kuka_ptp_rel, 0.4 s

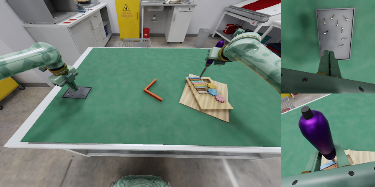R joints 81 56 -54 94 63 -82 -108, 712 -403 175, 75 -20 -63, -25 -97 1, 31. L joints 106 56 -97 85 120 -100 129, 584 380 62, 2 2 -100, 94 -34 1, 2. Torso joints 188. Base. Head 0 50. Camera 215 0 455, 65 0 -76, 0 -100 0

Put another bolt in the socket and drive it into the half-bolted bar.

R: PTP_REL {A1 0.07, A2 -0.25, A3 0.00, A4 -0.33, A5 -0.14, A6 0.10, A7 -0.14}
R: GRIP(0.4)
L: PTP_REL {A1 4.06, A2 -8.80, A3 -0.28, A4 -1.66, A5 7.82, A6 -3.53, A7 7.05}
L: GRIP(0.0)
